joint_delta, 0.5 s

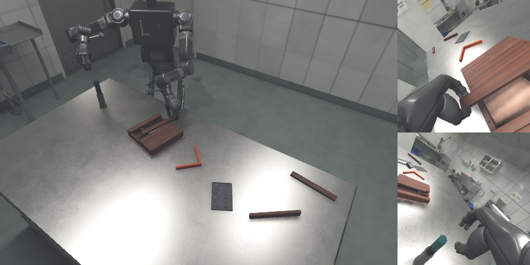R joints 43 69 -25 124 57 -65 33, 487 -298 274, 30 7 -95, 93 20 31, 36, tips 15 21 124, 24 73 126, 6 72 125, -10 40 66, -21 39 60. L joints 47 4 -23 68 -13 -87 64, 640 194 56, 7 -5 -100, -69 -72 -1, 21, tips 14 -28 124, 23 -64 125, 7 -64 125, -10 -42 56, -22 -42 51. Torso joints 278. Base. Camera 1836 427 1059, -73 -5 -68, -7 100 1

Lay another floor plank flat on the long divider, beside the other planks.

R500500500500500500500501t500499499i500500499m500500500r500500500l500500500 L509494497470492504505485t504470489i498516494m499514495r500500500l500500500 B500500500
